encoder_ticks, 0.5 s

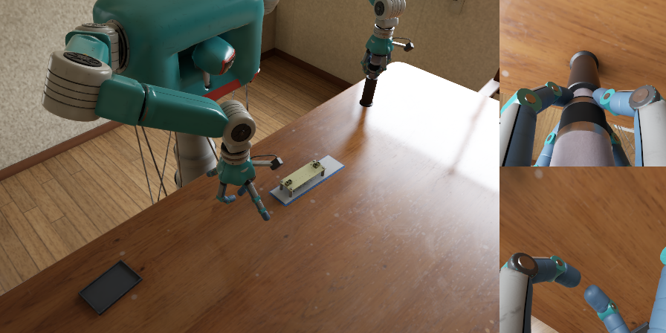R joints 101 57 -105 111 -80 63 -21, 429 -200 120, 0 1 -100, 0 -100 -1, 10, tips 0 -12 111, 95 0 110, 0 12 111, -94 0 110. L joints 55 108 -69 115 -81 69 -7, 332 513 128, -2 1 -100, 89 -46 -2, 26, tips 0 21 121, 20 0 122, 0 -19 122, -19 0 122. Torso joints 398. Base. Camera 917 -643 816, -52 52 -67, 70 71 1
3201,2693,854,3307,1138,2761,1804,10,0,-12,111,95,0,110,0,12,111,-94,0,110,2670,3271,1258,3358,1130,2831,1974,26,0,21,121,20,0,122,0,-19,122,-19,0,122,398,0,0,2048

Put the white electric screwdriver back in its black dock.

3201,2692,854,3306,1138,2762,1804,10,0,-12,111,97,0,108,0,11,111,-97,0,108,2667,3270,1256,3355,1127,2825,1972,32,0,24,122,24,0,123,0,-23,123,-23,0,123,397,0,0,2048
